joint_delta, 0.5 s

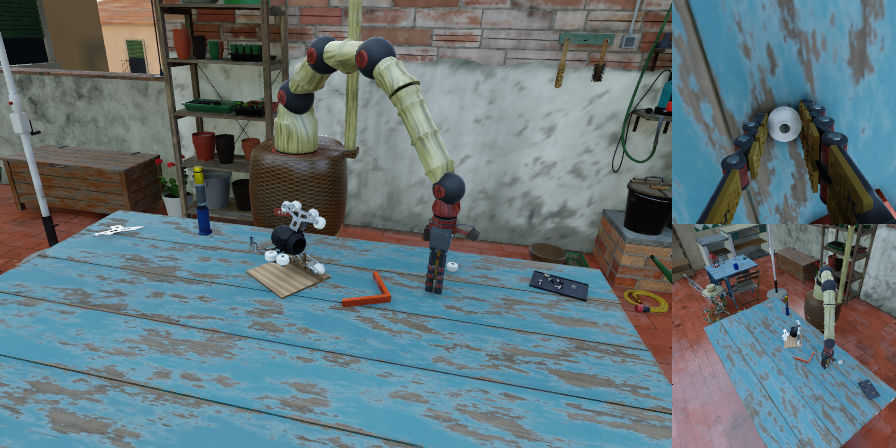R joints -52 49 29 62 0 39 151, 458 552 22, 0 -1 -100, 99 -13 0, 32. Torso joints 273. Base. Camera 1550 519 664, -89 -21 -41, -24 97 2

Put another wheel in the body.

R503470500519501511507496
